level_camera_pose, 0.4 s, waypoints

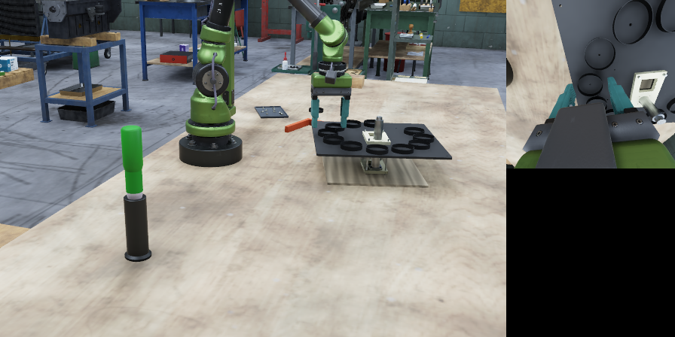R 199 387 1464, 0 100 -1, 100 0 3, 63. Camera 504, 0 33 94, 100 -1 0
R550597616500600499600500503063

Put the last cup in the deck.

R554595632501600494596500529070
